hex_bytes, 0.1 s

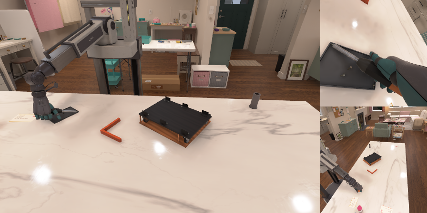R -631 566 821, -23 93 29, 43 37 -83, 0, tips 65 96 79, 21 41 86, 5 33 78, -11 31 73, -28 39 72. Base. Camera 573, 0 52 86, 100 1 0

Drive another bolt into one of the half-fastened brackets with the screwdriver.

815809803800800800FFF800800800800800800800800800800800800800800800800800800
